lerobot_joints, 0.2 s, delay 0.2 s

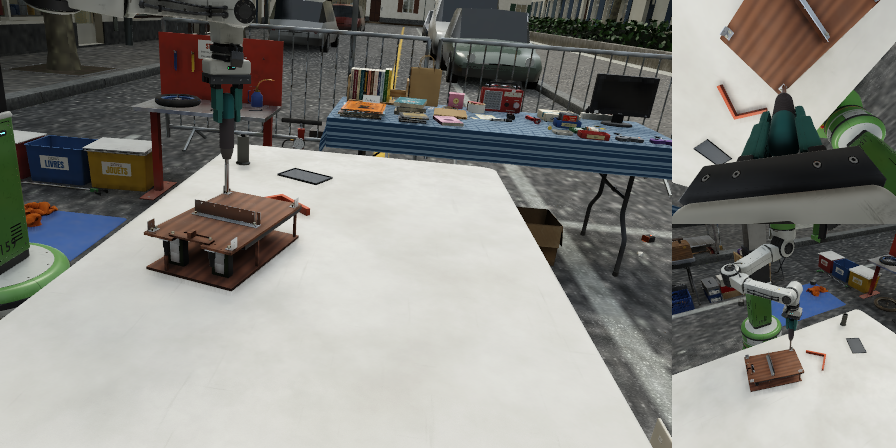R joints 80 80 -99 118 -103 87 87, 668 -126 1024, 0 -1 -100, -74 -67 0, 32. Torso joints 544. Base. Camera 1051 -1332 1266, -9 93 -36, 99 12 7
{"j1.pos": 79.9, "j2.pos": 80.1, "j3.pos": -99.1, "j4.pos": 117.6, "j5.pos": -103.4, "j6.pos": 86.8, "j7.pos": 86.9, "grip.pos": 34, "t1.pos": 544.5, "forward.pos": 0.0, "left.pos": 0.0, "turn_left.pos": 0.0}

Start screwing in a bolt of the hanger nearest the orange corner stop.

{"j1.pos": 80.0, "j2.pos": 80.0, "j3.pos": -99.2, "j4.pos": 117.6, "j5.pos": -103.2, "j6.pos": 86.7, "j7.pos": 86.8, "grip.pos": 0, "t1.pos": 544.3, "forward.pos": 0.0, "left.pos": 0.0, "turn_left.pos": 0.0}
